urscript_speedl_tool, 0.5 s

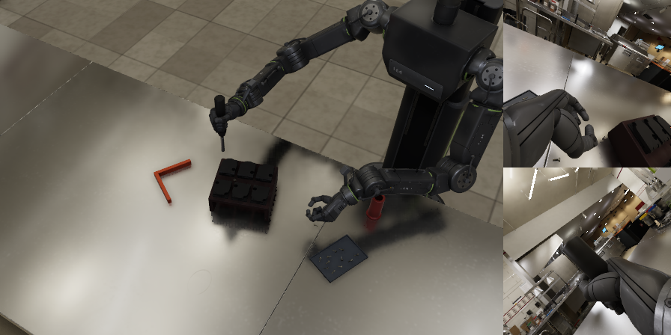R -88 1019 1009, 9 -7 -99, -99 -14 -8, 0, tips 30 55 86, 16 30 60, 5 28 60, -7 25 57, -18 24 55. L 160 1221 873, -80 47 37, 30 -22 93, 2, tips 14 -29 90, 15 -50 92, 5 -36 62, -8 -34 55, -18 -33 50. Base. Camera 1326, 0 76 65, 100 0 0

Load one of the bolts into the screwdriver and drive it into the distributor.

speedl(in_tool([0.000, 0.000, 0.000, 0.00, 0.00, 0.00]), a=5) # right
rq_move(255) # right
set_thumb([0.000, 0.000, 0.000]) # right
set_index([0.000, 0.000, 0.000]) # right
set_middle([0.000, 0.000, 0.000]) # right
set_ring([0.000, 0.000, 0.000]) # right
set_little([0.000, 0.000, 0.000]) # right
speedl(in_tool([-0.046, -0.002, 0.001, 0.01, -0.48, 0.18]), a=5) # left
rq_move(251) # left
set_thumb([0.000, 0.000, 0.000]) # left
set_index([0.000, 0.000, 0.000]) # left
set_middle([0.000, 0.000, 0.000]) # left
set_ring([0.000, 0.000, 0.000]) # left
set_little([0.000, 0.000, 0.000]) # left
set_base([0.000, 0.000, 0.000])
